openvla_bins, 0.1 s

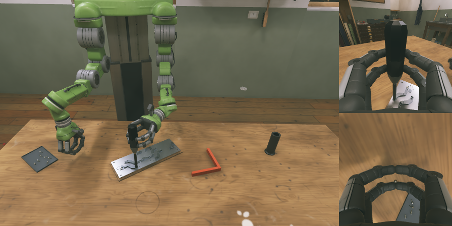R -428 174 959, 7 85 51, -33 51 -80, 0, tips 18 -6 130, 18 6 130, -18 7 131, -18 -7 131. L -140 105 829, -52 55 -65, -85 -29 44, 27, tips 19 21 146, 18 -22 146, -18 -22 146, -18 21 146. Base. Camera 717, 1 -84 -55

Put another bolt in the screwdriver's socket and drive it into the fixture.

133 131 129 127 137 133 0 128 128 128 128 128 128 128 128 128 128 128 128 128 128 128 128 128 128 25 128 128 128 128 128 128 128 128 128 128 128 128 128 128 128
